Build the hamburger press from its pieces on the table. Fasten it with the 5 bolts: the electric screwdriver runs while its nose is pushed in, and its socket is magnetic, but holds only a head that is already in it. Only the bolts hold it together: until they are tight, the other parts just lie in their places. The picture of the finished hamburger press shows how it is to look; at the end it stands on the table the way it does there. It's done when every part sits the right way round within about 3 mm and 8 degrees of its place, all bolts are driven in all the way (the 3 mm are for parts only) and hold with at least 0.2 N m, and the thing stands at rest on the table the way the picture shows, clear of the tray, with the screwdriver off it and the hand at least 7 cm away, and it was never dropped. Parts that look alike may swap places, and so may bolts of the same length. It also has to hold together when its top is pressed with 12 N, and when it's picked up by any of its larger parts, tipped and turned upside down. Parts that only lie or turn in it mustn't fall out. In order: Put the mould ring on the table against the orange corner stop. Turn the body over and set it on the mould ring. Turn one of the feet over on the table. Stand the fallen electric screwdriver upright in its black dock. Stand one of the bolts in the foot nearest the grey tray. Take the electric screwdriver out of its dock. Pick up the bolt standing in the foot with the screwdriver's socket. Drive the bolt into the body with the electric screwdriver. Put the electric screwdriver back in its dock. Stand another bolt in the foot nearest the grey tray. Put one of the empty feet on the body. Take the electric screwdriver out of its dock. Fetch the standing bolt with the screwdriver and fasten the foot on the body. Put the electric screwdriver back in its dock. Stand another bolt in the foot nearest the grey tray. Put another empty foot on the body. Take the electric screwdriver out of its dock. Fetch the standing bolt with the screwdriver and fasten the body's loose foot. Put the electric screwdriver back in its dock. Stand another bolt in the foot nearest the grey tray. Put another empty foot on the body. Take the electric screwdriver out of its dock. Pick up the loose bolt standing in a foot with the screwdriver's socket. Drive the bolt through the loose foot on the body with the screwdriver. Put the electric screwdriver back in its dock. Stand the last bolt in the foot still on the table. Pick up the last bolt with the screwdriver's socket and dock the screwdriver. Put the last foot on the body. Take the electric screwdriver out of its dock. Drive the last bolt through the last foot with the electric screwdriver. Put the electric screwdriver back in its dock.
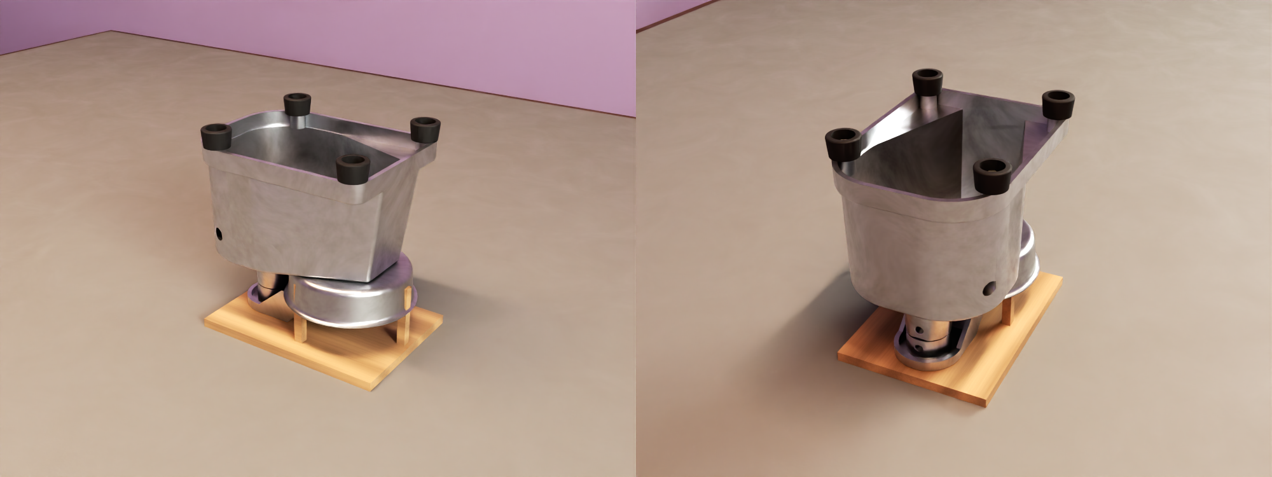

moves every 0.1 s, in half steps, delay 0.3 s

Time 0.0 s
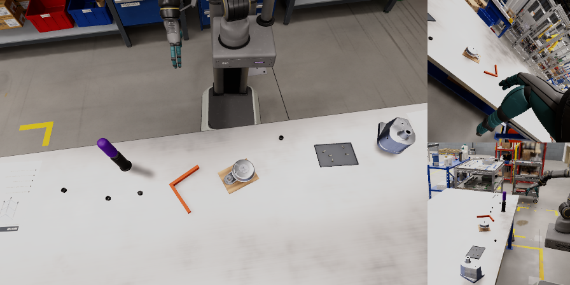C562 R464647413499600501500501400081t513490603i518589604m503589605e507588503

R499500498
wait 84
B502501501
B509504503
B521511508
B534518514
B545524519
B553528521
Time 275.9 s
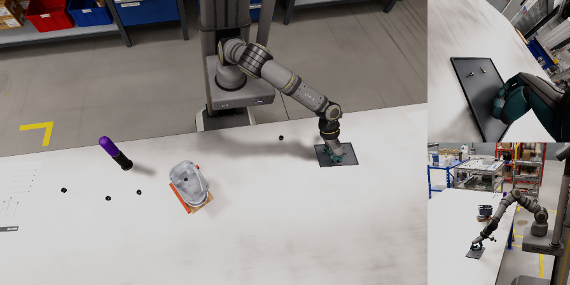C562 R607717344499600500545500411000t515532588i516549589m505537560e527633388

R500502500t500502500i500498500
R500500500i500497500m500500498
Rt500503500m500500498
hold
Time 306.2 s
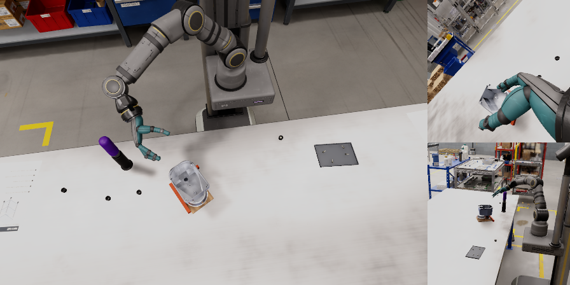C562 R451658330590526466457553427072t512497604i517580607m503582605e476618421

R374484536465528523500
R377490537468530524500
R382500539469530526500
R389514539472530529500
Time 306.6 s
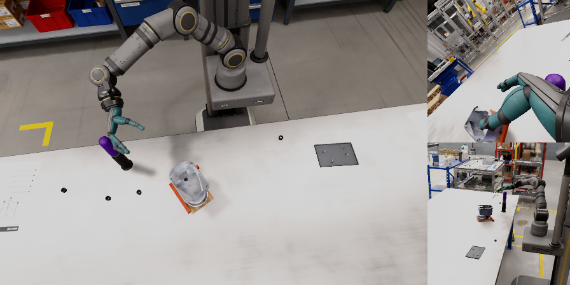C562 R430655335581527448442532425072t512497604i517580607m503582605e471621425

R406546533476526527500
R429576525482522521500
R457598514489514513500
R480602509495508507500
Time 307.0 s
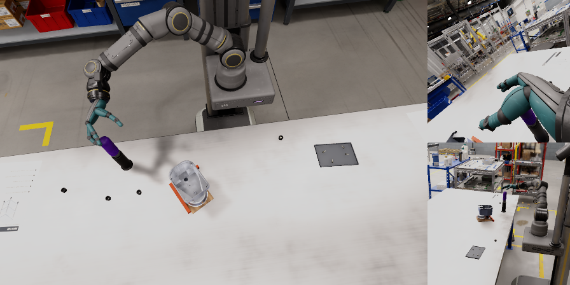C562 R411655341568528432427511432072t512497604i517580607m503582605e465625430

R495590503
R500572500
R504546498
hold
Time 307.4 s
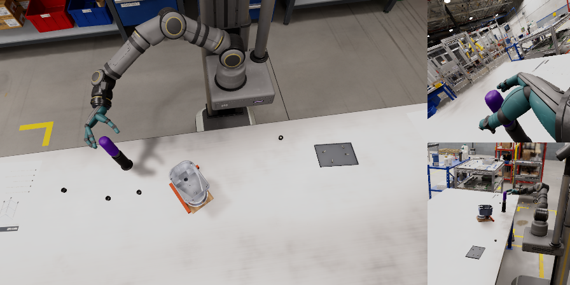C562 R403669343560528425422500438072t512497604i517580607m503582605e459631433

hold
hold
hold
hold
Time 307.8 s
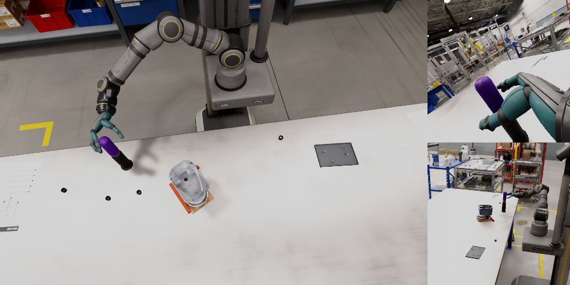C562 R404677343560528425422500438072t512497604i517580607m503582605e457634434

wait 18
R502502495
R506508490
R511514483
R516520475497500499500
R521522471
R521524468
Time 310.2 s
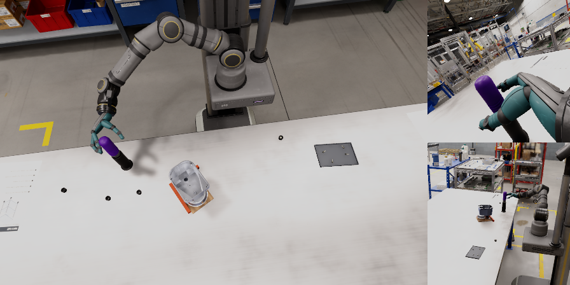C562 R404678342560528425422500438072t512497604i517580607m503582605e457635433

R524520469
R524512469
R523504472t500506500i500502498m500494500
R521500475i500497498
